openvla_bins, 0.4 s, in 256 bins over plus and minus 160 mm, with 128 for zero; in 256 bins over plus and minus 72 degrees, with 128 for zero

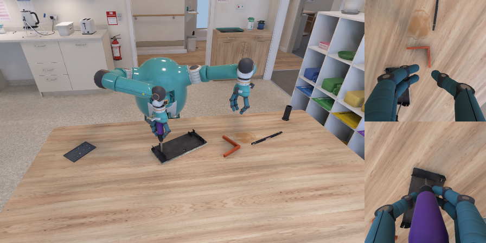R -110 67 1122, 0 83 56, -79 -34 50, 24, tips 0 -20 144, 12 21 146, -12 20 145. L 293 -61 1120, 0 84 55, 53 47 -71, 24, tips 0 21 145, 12 -20 147, -12 -20 147. Base. Camera 1586, 0 -84 -55

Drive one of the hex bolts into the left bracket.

128 130 130 128 128 128 19 128 128 128 128 128 128 128 128 128 128 128 128 128 128 128 49 128 128 128 128 128 128 128 128 128 128 128 128
